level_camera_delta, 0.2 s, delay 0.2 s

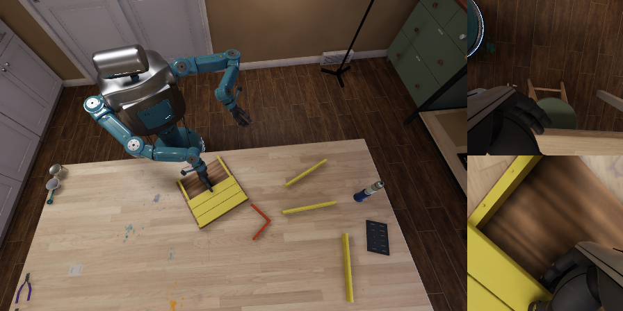R -189 1113 361, 51 36 -78, -15 93 33, 12, tips 15 31 125, 21 57 126, 4 59 126. L 23 1017 730, 76 36 -54, 28 -93 -22, 44, tips 15 -17 125, 21 -76 125, 4 -76 126. Base. Camera 1157, -5 89 45, 100 6 0

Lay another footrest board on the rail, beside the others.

R494497513500500500507t500498500i500507500m500504500 L500500500500500500501t500501500i500500500m500500500 B500500500
